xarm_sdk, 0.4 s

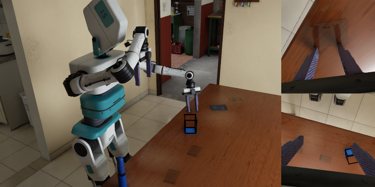R 302 41 1175, 0 0 -100, 0 100 0, 128. L 451 517 775, 19 -23 -96, 78 63 0, 52. Base. Camera 929 -1164 1700, -43 80 -41, 89 45 -5
right.set_servo_cartesian([301.7, 40.7, 1175.4, -179.9, -0.1, -179.9])
right.set_gripper_position(850)
left.set_servo_cartesian([450.9, 516.9, 775.0, 180.0, 17.2, 129.0])
left.set_gripper_position(346)
base.move(0.0, 0.0, 0.0)

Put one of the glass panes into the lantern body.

right.set_servo_cartesian([301.7, 41.4, 1175.5, -179.8, -0.1, -179.9])
left.set_servo_cartesian([447.1, 520.7, 772.0, 179.9, 16.7, 128.9])
left.set_gripper_position(345)
